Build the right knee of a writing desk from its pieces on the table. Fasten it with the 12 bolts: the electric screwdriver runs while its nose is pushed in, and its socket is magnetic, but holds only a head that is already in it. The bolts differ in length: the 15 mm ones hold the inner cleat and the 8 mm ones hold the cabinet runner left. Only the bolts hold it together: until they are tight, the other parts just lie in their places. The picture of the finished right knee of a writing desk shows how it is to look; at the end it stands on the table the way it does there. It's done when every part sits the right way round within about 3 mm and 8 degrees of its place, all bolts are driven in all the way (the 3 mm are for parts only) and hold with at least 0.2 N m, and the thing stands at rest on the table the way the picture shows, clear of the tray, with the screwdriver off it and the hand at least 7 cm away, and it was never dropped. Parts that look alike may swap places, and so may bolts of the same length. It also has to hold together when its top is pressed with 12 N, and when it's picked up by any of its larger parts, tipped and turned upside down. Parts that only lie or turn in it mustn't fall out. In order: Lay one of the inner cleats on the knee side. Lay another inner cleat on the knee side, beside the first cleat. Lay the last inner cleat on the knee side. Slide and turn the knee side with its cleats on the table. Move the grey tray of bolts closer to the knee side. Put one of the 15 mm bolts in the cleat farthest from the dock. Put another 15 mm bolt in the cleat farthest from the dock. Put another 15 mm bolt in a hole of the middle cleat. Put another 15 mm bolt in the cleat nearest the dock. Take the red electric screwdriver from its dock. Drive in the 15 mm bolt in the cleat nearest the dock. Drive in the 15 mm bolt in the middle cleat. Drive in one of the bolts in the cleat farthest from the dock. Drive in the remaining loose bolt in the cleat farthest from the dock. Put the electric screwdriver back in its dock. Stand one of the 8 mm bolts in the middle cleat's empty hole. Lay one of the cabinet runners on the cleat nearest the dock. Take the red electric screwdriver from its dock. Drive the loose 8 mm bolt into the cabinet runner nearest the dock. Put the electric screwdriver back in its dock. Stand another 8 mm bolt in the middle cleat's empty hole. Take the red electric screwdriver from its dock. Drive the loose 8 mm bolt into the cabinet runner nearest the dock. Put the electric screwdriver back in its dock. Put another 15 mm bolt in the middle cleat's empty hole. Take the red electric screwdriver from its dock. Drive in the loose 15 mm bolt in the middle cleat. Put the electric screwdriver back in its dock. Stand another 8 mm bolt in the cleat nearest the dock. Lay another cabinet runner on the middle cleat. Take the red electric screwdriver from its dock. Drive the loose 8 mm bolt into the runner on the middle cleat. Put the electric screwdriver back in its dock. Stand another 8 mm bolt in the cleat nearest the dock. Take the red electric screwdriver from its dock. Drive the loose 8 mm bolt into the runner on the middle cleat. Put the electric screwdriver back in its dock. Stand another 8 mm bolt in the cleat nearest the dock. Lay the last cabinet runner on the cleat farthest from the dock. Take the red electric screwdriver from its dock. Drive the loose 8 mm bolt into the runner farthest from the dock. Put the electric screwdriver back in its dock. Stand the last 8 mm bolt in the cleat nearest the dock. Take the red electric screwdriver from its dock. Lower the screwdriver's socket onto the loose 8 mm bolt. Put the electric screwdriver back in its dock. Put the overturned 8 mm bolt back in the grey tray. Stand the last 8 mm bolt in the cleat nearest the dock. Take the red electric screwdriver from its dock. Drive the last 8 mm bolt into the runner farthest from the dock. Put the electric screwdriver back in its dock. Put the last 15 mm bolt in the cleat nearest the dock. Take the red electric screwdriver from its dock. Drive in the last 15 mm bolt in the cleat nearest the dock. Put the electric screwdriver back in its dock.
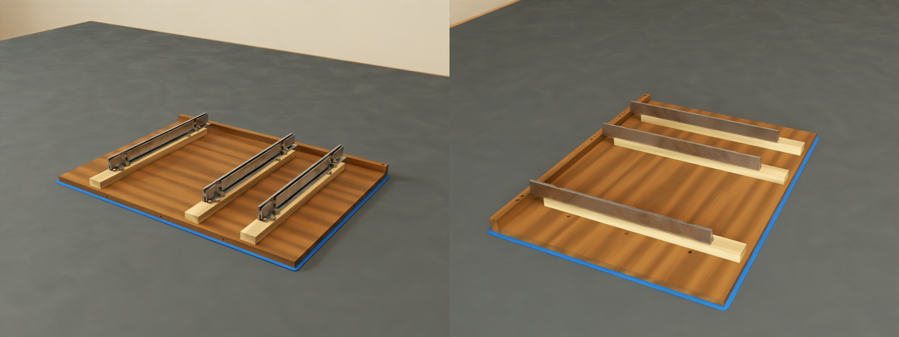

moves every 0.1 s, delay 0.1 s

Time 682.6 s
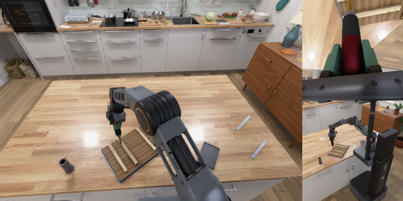C543 R452658372480597484562500422035e504572317

R500503500
hold
hold
R500502500
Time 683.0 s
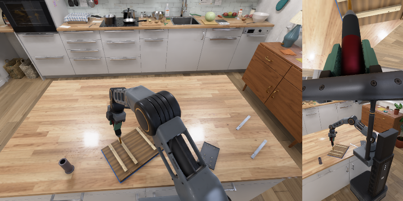C543 R452659372480597484562500422035e504572317

R500500500
R499499500
R499498500
hold
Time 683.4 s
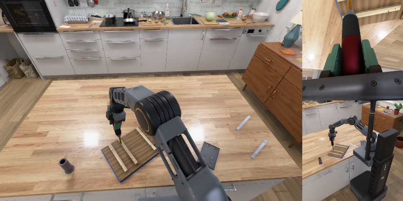C543 R452658372480597484562500422035e504572317

hold
hold
hold
hold
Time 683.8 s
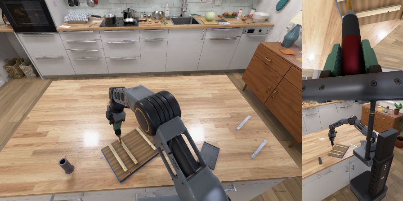C543 R452658371480597484562500422035e504572317

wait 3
R500499500
R500497500
R500496500
R500494500
R500493500
R500494500
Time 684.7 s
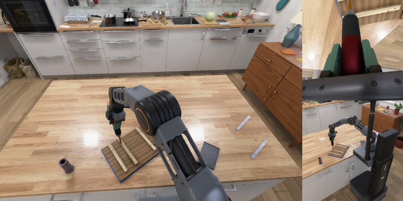C543 R452657371480597484562500422035e504572316

R501498500
hold
hold
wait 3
R500496500
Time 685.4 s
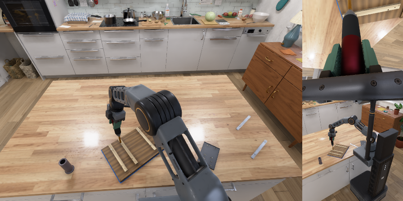C543 R452656371480597484562500422035e504571316

R500490500
R503485502
R511486508
R520489516
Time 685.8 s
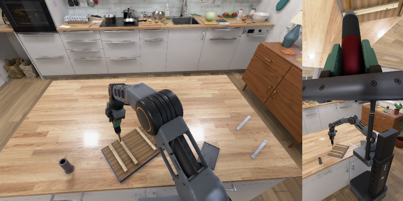C543 R453652372480597484562500422035e505570316

R527494523
R532497526
R536498525
R536499524
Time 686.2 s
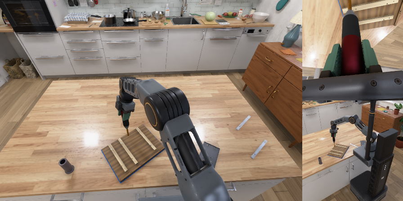C543 R465650382479597484562500422035e510571319

R533501525
R528502524
R520503517
R512502510
